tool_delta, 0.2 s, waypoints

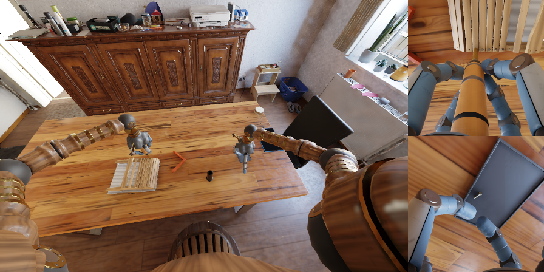R 288 956 558, 0 100 -1, 100 0 -4, 9, tips 0 -14 163, 146 0 157, 0 14 163, -144 0 159. L -392 814 511, 1 100 2, -68 2 -73, 21, tips 0 24 179, 21 -13 176, -7 -17 175, -15 7 175. Base. Camera 991, 0 79 61, 100 0 0

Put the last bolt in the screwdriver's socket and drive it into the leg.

R500500500500500500501t500500500i500500500m500500500r498500498 L500501502499501500484t501485492i484521492m507511494r503498498 B500500500
